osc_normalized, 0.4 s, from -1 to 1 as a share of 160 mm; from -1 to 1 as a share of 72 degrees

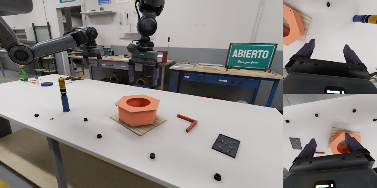R 282 -438 1071, -1 4 -100, -5 100 4, 94. L 463 -1 1061, 0 0 -100, 0 100 0, 94. Base. Camera -255 -680 1221, 86 40 -33, 43 -90 2

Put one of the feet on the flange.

[-0.125, 0.404, -0.390, 0.031, 0.017, 0.122, -1.00, 0.000, 0.000, 0.000, 0.000, 0.000, 0.000, -1.00, 0.000, 0.000, 0.000]
